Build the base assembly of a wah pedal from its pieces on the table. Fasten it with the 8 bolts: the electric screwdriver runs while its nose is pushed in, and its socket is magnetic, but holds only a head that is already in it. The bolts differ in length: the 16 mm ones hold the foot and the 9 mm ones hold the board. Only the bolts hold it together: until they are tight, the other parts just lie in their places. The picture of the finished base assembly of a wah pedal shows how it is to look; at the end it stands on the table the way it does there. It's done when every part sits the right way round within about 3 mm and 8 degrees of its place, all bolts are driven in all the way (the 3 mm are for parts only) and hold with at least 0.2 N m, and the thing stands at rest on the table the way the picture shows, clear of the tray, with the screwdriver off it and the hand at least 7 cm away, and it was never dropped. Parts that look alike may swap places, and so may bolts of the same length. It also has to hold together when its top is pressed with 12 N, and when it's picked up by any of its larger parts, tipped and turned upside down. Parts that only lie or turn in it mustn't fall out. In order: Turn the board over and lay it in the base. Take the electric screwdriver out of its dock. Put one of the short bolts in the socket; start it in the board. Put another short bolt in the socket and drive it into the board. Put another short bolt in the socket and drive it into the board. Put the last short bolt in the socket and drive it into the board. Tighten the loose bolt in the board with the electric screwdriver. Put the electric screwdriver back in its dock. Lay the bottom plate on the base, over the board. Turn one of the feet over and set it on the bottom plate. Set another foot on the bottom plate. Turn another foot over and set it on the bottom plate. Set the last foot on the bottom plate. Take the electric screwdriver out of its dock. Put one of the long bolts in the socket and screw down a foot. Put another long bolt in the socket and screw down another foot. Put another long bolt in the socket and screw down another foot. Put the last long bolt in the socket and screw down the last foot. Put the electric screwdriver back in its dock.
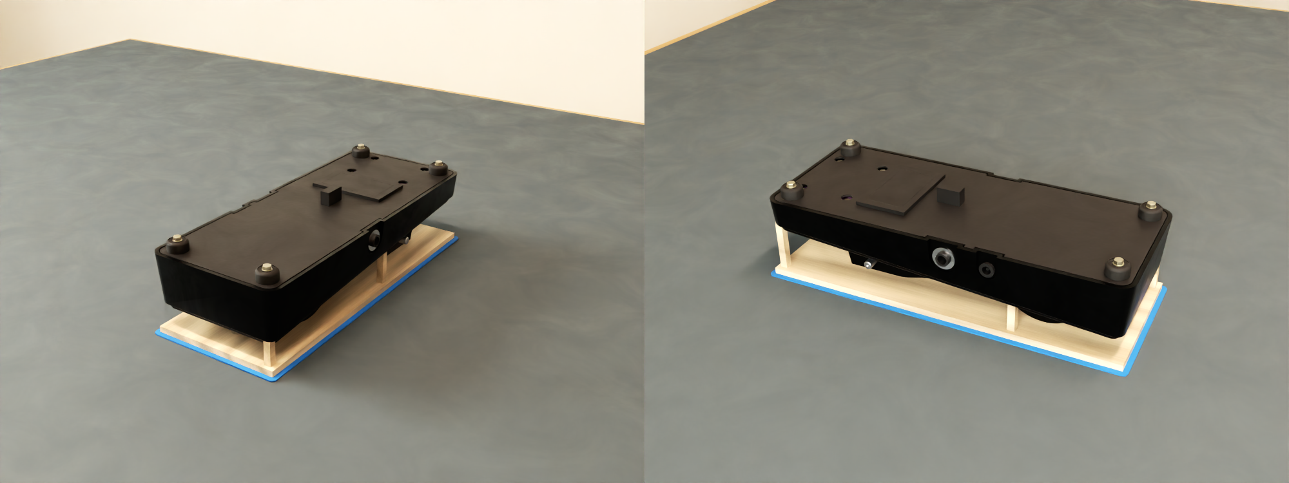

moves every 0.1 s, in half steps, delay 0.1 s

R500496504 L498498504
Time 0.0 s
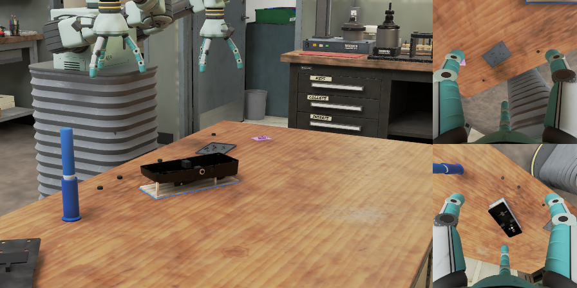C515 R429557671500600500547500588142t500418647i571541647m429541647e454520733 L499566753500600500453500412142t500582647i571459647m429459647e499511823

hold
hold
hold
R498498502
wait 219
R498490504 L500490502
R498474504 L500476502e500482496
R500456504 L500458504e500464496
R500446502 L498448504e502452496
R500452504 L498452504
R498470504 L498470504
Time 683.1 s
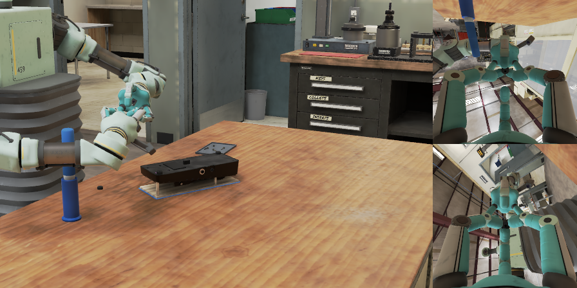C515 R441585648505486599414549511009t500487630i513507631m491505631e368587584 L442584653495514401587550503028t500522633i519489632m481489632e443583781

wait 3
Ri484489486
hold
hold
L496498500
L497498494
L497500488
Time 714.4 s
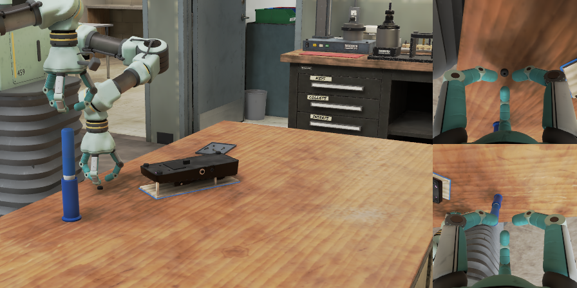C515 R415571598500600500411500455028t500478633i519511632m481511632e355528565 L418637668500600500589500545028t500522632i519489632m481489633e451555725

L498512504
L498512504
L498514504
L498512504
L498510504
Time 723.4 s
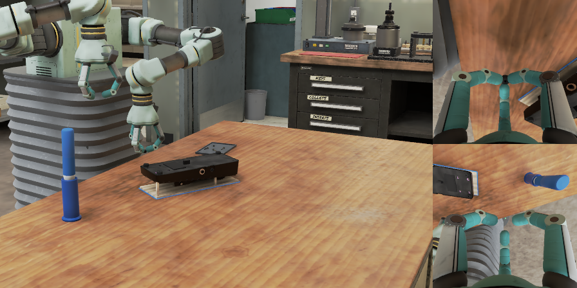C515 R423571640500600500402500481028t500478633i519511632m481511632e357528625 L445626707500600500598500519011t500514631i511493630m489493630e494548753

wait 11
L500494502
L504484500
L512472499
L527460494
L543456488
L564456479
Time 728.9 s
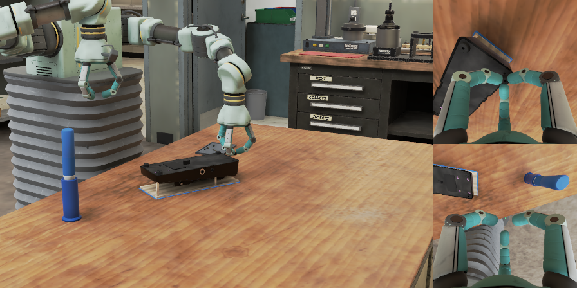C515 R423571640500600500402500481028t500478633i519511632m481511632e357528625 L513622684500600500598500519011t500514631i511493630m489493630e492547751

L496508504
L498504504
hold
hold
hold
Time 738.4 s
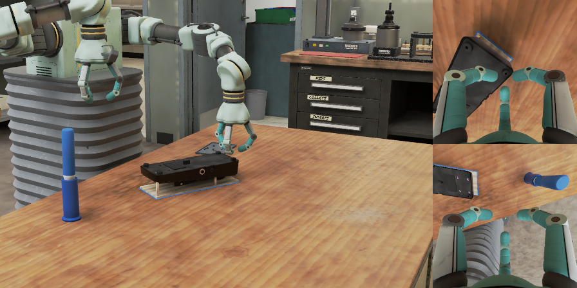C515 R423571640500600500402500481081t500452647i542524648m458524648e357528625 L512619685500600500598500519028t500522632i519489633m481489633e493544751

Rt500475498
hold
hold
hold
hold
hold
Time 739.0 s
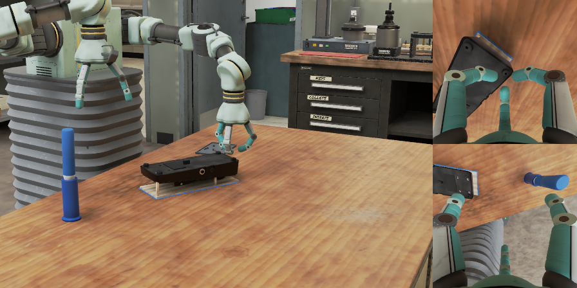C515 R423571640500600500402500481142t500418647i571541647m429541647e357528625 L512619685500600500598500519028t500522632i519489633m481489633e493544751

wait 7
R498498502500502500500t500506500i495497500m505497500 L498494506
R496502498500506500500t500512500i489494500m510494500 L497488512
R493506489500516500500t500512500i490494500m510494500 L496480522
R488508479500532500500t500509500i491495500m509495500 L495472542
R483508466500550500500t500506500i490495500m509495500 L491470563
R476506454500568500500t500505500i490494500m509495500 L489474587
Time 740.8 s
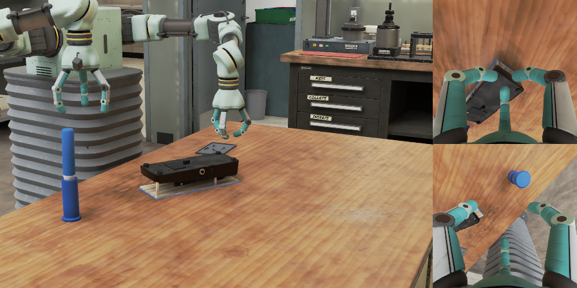C515 R416574624500600500414500551090t500442647i543525647m455526647e347532625 L509614711501600499598499520028t500522632i519489633m481489633e508536782

R473496442500580500500t500508500i496498500m508495500 L482510617496474498500
R476496452500568500500t500508500i496498500m504497500 L483514613494460498500i495503500m505503500
R483496464498552500500t500510500m503498500 L481520609492444497500t500496500i496502500m504502500
R488496477498534500500t500503500i493496499m506497499 L481522607490432497500t500498498i496502497m504502497
R495496490498518500500t500513497i481489494m519489494 L481526605488422497500t500493495i489506492m511506492
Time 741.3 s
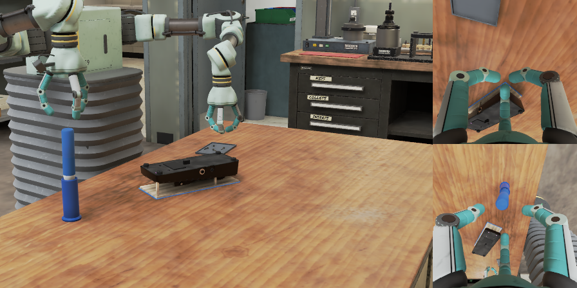C515 R411573613500600501451499587069t500455647i536520647m464520647e345534626 L505617735503600496590499544015t500515632i514492633m487492633e511539808

Rt500522493i471484488m529484488 L481526603486420497500t500489492i484509487m516509487
Rt500503500i505503501m495503501 L482530599484422499500t500491495i488507491m512507491
R500498504 L482534591484428499500t500504505i506496506m494496506
L485542581486442501500t500505505e475536586
L487548565490456501500i506496505
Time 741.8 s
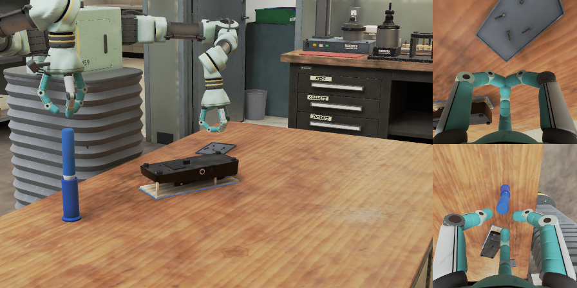C515 R411573612500600500456500590055t500462646i529517646m470517646e344534626 L502624756510599488552505585002t500510630i508496630m492496629e507548832

L492552549494474501500
Rt500499500 L493548532498486500500
L496540522
L497526512
L497512508
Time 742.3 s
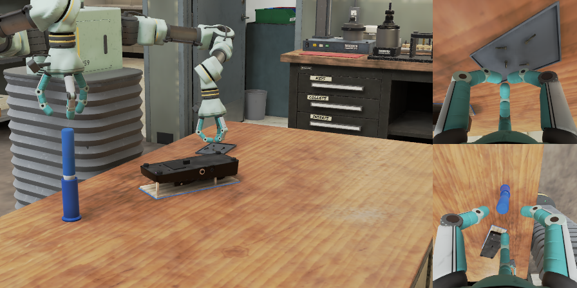C515 R411574612500600500456500590064t500460647i534520647m465520647e345534626 L500634765511598487537508593012t500514633i512493633m488493633e504554838

hold
hold
hold
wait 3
Re504490500
Re502480502
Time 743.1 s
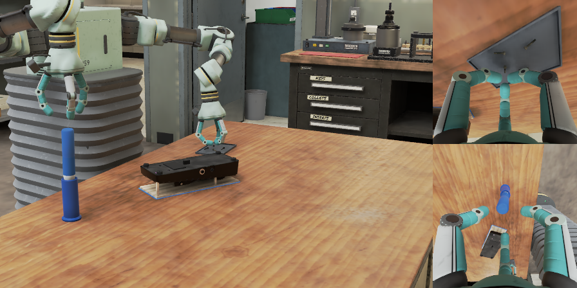C515 R411574612500600500456500590064t500460647i534520647m465520647e345534626 L500635765511598487537508592012t500514633i512493633m488493633e504554838

Re500472502
Re500470504
Re500466504 L500498502
Re502466504
Re502466504
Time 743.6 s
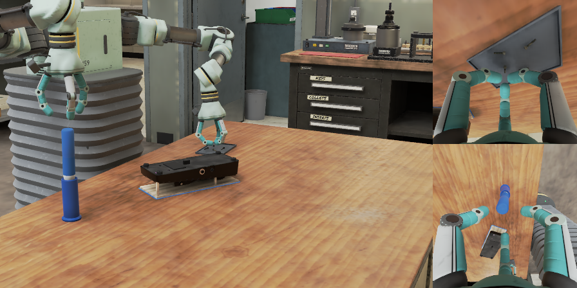C515 R411574612499600500456500590064t500460647i534520647m465520647e343527627 L500636765511598487537508592012t500514633i512493633m488493633e504554838

Re503464506
Re503464506
Re503462508
R500494502500500500500e505460508
Re507460509
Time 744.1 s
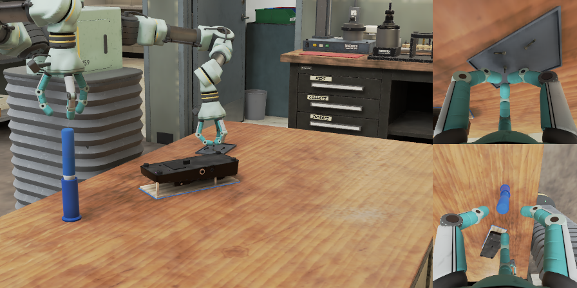C515 R411574612500600500456500590064t500460647i534520647m465520647e343519628 L500635765511598487537508592012t500514633i512493633m488493633e504554838

Re507462509
R498496502
hold
hold
hold
hold
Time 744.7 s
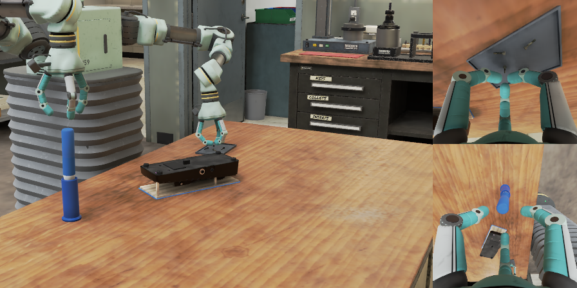C515 R411573612500600500456499590064t500460647i534520647m465520647e343515629 L500636765511598487537508592012t500514633i512493633m488493633e504554838

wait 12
R498500502
R500504500502500500500
R500512498504500502500
R501522494506500502500e517520491
R501536494506500504500
R499550492506500504500e515542487
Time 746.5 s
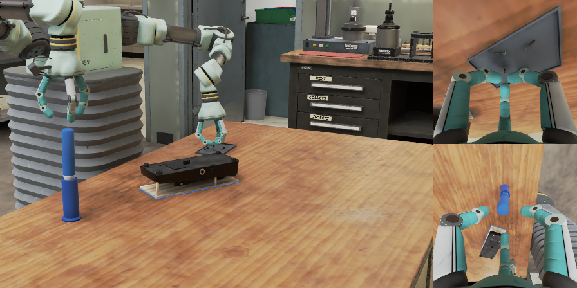C515 R411576611498600503456497590064t500460647i534520647m465520647e344517628 L500636765511598487537508592012t500514633i512493633m488493633e504554838

R499560494
R496568498502500502500
R496570502
R496572504
R498568506
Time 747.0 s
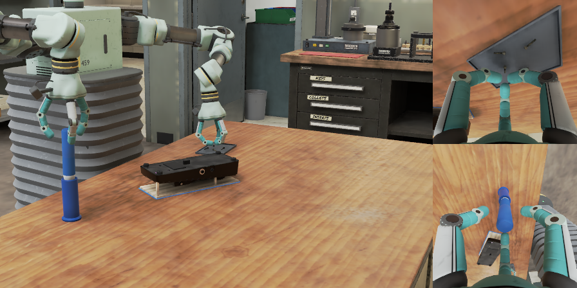C515 R411590610496600505456494590064t500460647i534520647m465520647e346525626 L500636765511598487537508592012t500514633i512493633m488493633e504554838

R498560506
R498548506
R498534506
R498522506
hold
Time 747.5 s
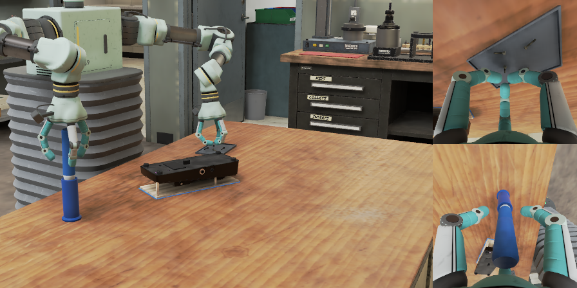C515 R410602611496600505456494590064t500460647i534520647m465520647e346530626 L500636765511598487537508592012t500514633i512493633m488493633e504554838

hold
hold
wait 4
R500500502
R500504502
R500506502
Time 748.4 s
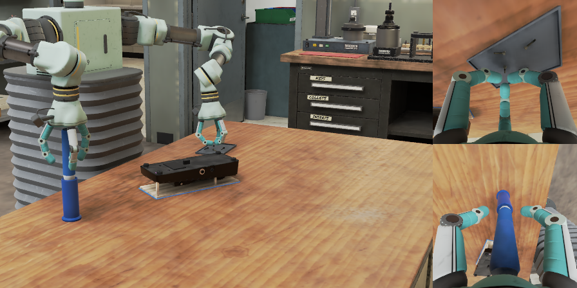C515 R410604611496600505456494590064t500460647i534520647m465520647e346530626 L500636765511598487537508592012t500514633i512493633m488493633e504554838

R498506502
R498506502
R498506502
R498508502
R500508502
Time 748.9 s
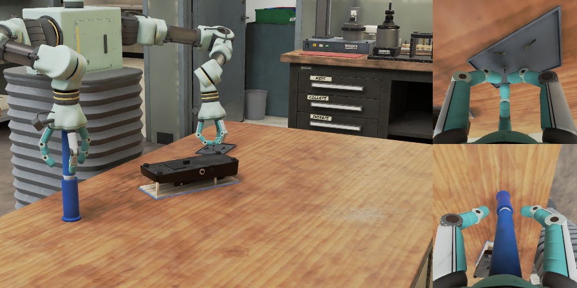C515 R410606611496600505456494590064t500460647i534520647m465520647e346531626 L500636765511598487537508592012t500514633i512493633m488493633e504554838

R500508502
R500506504
R498506504
R498496502
hold
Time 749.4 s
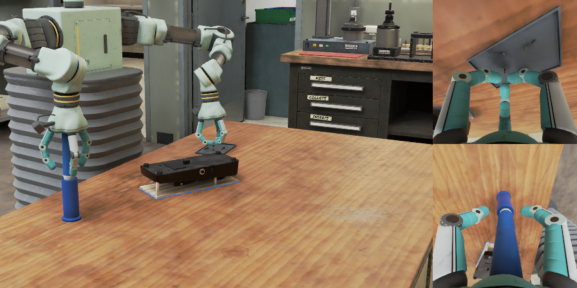C515 R411607611496600505456494590064t500460647i534520647m465520647e346531625 L500636765511598487537508592012t500514633i512493633m488493633e504554838

hold
hold
hold
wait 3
Rt500505500i496497500m504497500
R498500504
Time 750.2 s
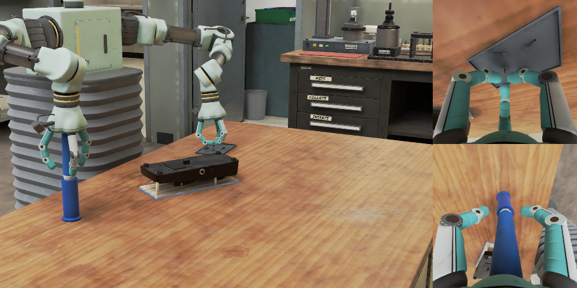C515 R410607611496600505456494590062t500461647i534520647m466520647e346531626 L500636765511598487537508592012t500514633i512493633m488493633e504554838

Rt500505500i496498500m504497500
Rt500505500i496498500m505498500
Rt500505500i496498500m505498500
Rt500505500i496498500m505498500
Rt500505500i496498500m504497500
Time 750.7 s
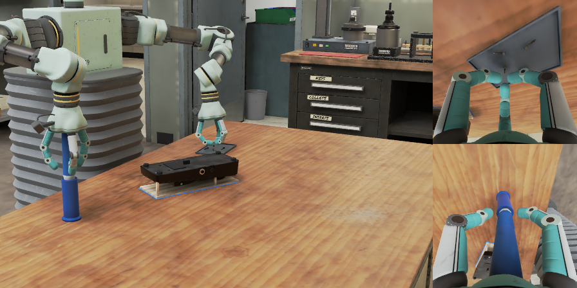C515 R410607611496600505456494590047t500469647i528516647m473516647e346531626 L500636765511598487537508592012t500514633i512493633m488493633e504554838

Rt500505500i496498500m504497500
Rt500505500i496498500m504497500
Rt500505500i496498500m505498500
Rt500505500i496497500m505498500
Rt500505500i496497500m505498500
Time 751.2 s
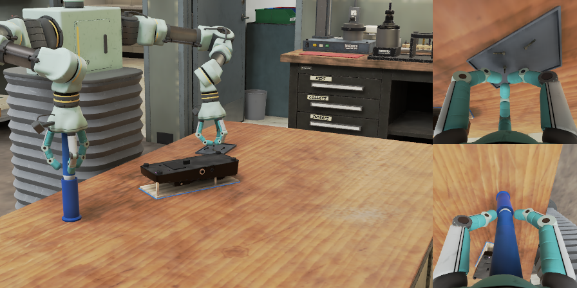C515 R410607611496600505456494590033t500477646i522513647m479512647e346531626 L500636765511598487537508592012t500514633i512493633m488493633e504554838

Rt500505500i496497500m504497500
Rt500505500i496498500m500499500
Rt500499500i496498500m500500499
Rt500504498i496498498m506496497
Rt500514493i483490491m520488490
Rt500524487i473484481m530482480
Rt500527484i468482476m534480475
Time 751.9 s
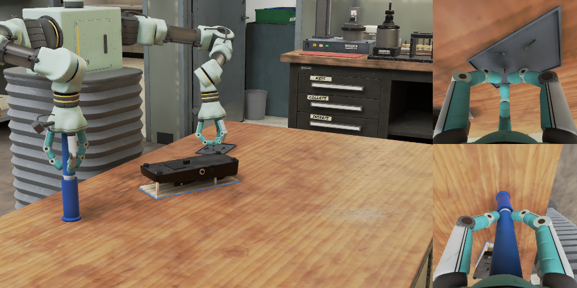C515 R410607611496600505456494590024t500481646i517510646m481511646e346531626 L500636765511598487537508592012t500514633i512493633m488493633e504554838

hold
Ri469483477m533481476
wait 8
R498494500
R498488500
R498476500
R498462502498500498500
R498448504496500496500
R498434506494500496500
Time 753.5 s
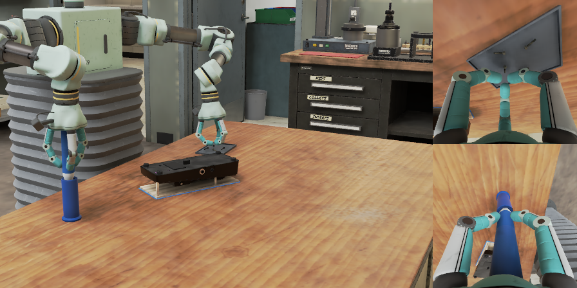C515 R410604611497600505456494590023t500482646i517509646m482510646e345530626 L500636765511598487537508592012t500514633i512493633m488493633e504554838

R498422506494500496500
R498414506494500496500
R498406506
R500402504
R500406504
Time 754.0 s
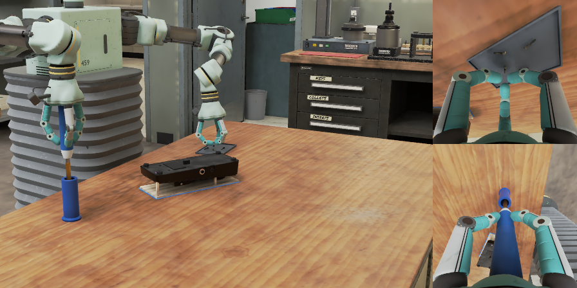C515 R410587611500600501456499590023t500482646i517509646m482510646e341525627 L500636765511598487537508592012t500514633i512493633m488493633e504554838

R500416502
R500436502
R500454502
hold
hold
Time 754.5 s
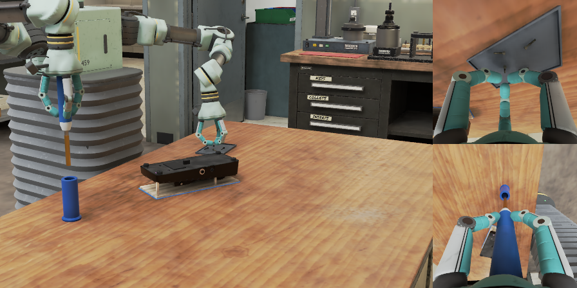C515 R410573611500600501456499590023t500482646i517509646m482510646e342520628 L500636765511598487537508592012t500514633i512493633m488493633e504554838

R498494502
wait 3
Rm533482476
hold
Rt500525485
Ri468483476
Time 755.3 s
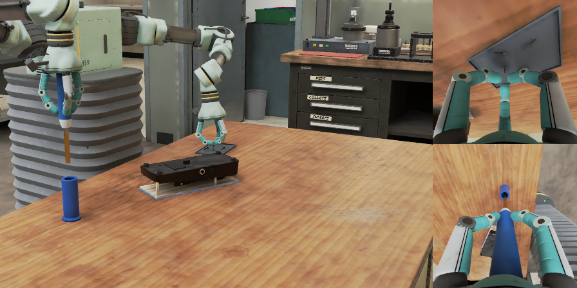C515 R410573611500600501456499590023t500482646i517509646m482510646e342520628 L500636765511598487537508592012t500514633i512493633m488493633e504554838

hold
hold
hold
Rm533481476
hold
hold
hold
hold
hold
hold
hold
hold
hold
hold
hold
hold
hold
Ri468484476
hold
hold
hold
hold
hold
Rm533481477
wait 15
Rt499525486
Rt499525486
Rt499525486
Rm533481476
hold
Rt499525485
Rt499525485
hold
hold
hold
hold
hold
hold
hold
hold
hold
hold
hold
L500500502
L500506502
L500510502
L500512502
L500512500
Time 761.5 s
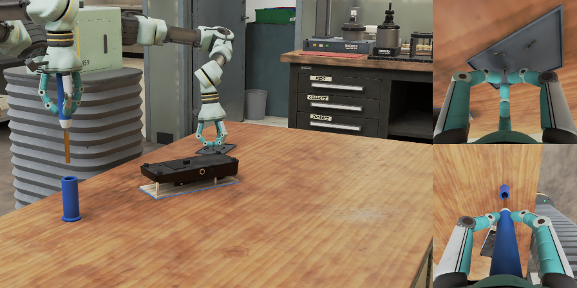C515 R410573611500600501456499590023t500482646i517509646m482510646e342520628 L500637765511598487537508592012t500514633i512493633m488493633e504555838

L500512500
L500512500498502500500
L500510502
L500508502
Rt499525485 L500506502
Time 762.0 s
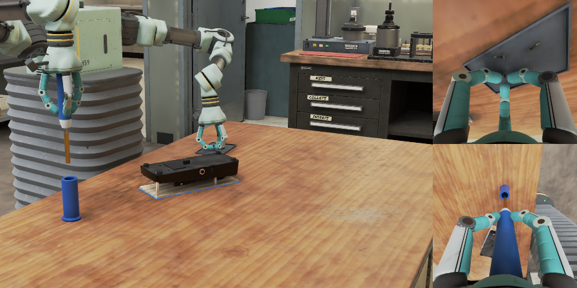C515 R410573611500600501456499590023t500482646i517509646m482510646e342520628 L500640765511598486538509592012t500514633i512493633m488493633e504556838

Rt499525486i467484475 L500506502
Rt499525486 L498506502
Rt499525486 L498506502
Rt499525486 L498506502
Rt499525486 L500498502
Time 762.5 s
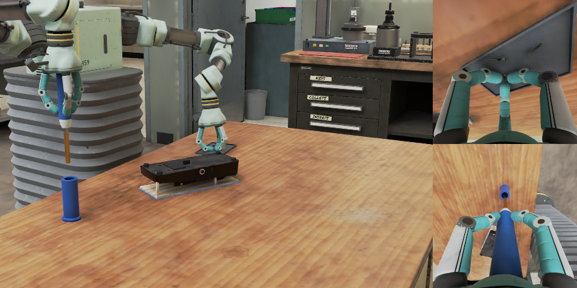C515 R410572611500600501456499590023t500482646i517510646m482510646e342520628 L500641765511598486538509592011t500513632i512493632m488493633e504557838

Rt499525486i468483475
Rt499525486 Lt500501501
Rt499525485
Rt499525485
Rt499525485
Rt499525486m533482476
Rt499525486
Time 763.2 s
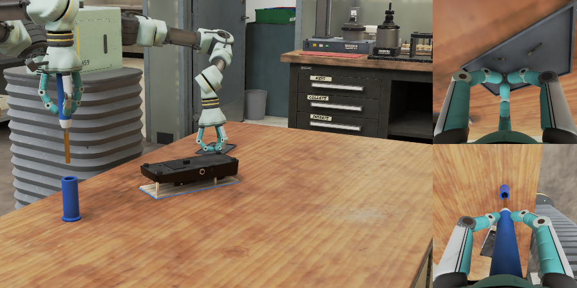C515 R410573611500600501456499590023t500482646i517510646m482510646e342520628 L500641765511598486538509592012t500514633i512493633m488493633e504557838

Rt499525486 Lt500495500i496502500m504502500
Rt499525486 L498498502500500502500
Rt499525486m533481476 Lt500495500i496503500m505503500
Rt499525486 Lt500495500i496503500m505503500
Rt499525486 Lt500495500i496503500m505503500
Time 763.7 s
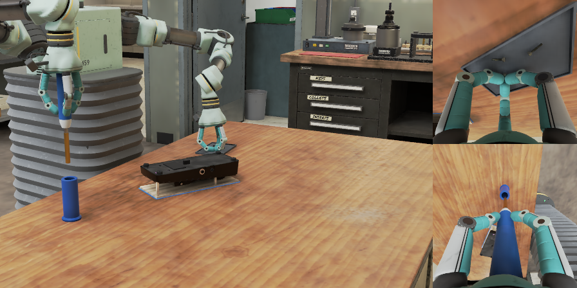C515 R410573611500600501456499590023t500482646i517510646m482511646e342520628 L500641765510599486538509592001t500508633i508496633m493496633e504557838

Rt499525486 Lt500498500i497501500m502501500
Rt499525486 Lt500497497i495503496m505503495
Rt499525486
Rt499525486 L500498502t500494496i493504494m508505494
Rt499525486 L500494502
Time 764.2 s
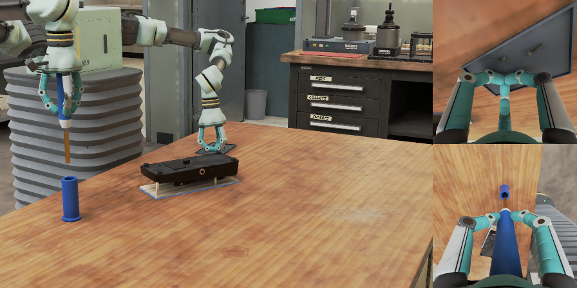C515 R410573611500600501456499590023t500482646i517510646m482511646e342520628 L500641765510599486538509592000t500507633i507496633m493496633e504557838

Rt499525486 L500486502t500493496i492505494m509505494
Rt499525486 L498480502t500495498i494504496m506504496
Rt499525486 L498474502
Rt499525486 L498472502
Rt499525486 L500474502t500496497
